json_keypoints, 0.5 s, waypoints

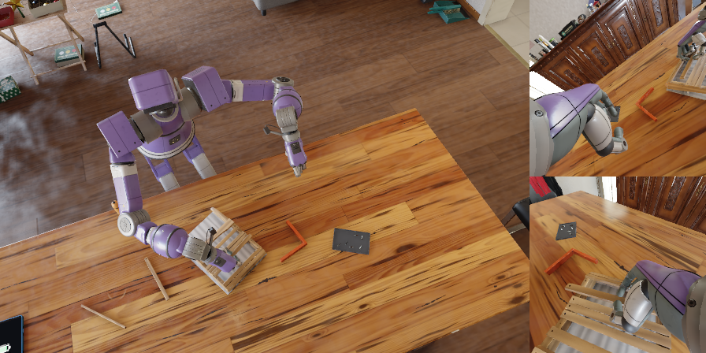R 565 -61 852, -37 42 -83, 93 23 -30, 3, tips 17 33 107, 18 58 108, 7 45 63, -11 43 56. L 482 299 1023, 0 0 -100, -97 26 0, 12, tips 17 -28 106, 18 -67 108, 6 -43 74, -10 -40 66. Base. Camera 1208 -225 2397, -47 26 -84, 57 82 -7
{"right": {"points": [609.2, -111.4, 951.8, 554.7, -63.9, 855.3, 575.9, -58.7, 848.6], "thumb": [17.2, 33.4, 106.5], "index": [18.3, 57.7, 108.3], "middle": [6.6, 44.7, 63.2], "ring": [-10.7, 42.9, 55.6]}, "left": {"points": [481.8, 299.8, 1142.9, 466.3, 303.5, 1022.9, 497.6, 295.2, 1023.0], "thumb": [16.8, -27.7, 106.2], "index": [17.5, -66.9, 107.8], "middle": [6.0, -43.3, 74.3], "ring": [-9.9, -40.0, 65.8]}, "base": [0.0, 0.0, 0.000]}

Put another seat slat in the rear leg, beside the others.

{"right": {"points": [608.8, -114.2, 933.8, 557.6, -64.3, 836.9, 576.3, -60.5, 831.0], "thumb": [17.2, 36.4, 104.5], "index": [19.2, 52.8, 105.4], "middle": [6.6, 44.7, 63.1], "ring": [-10.7, 43.0, 55.6]}, "left": {"points": [481.8, 299.8, 1142.9, 466.1, 303.6, 1022.9, 497.7, 295.2, 1023.0], "thumb": [16.7, -27.8, 106.2], "index": [17.2, -67.3, 107.5], "middle": [6.0, -44.1, 75.0], "ring": [-9.9, -40.0, 65.9]}, "base": [-0.2, 0.0, 0.000]}
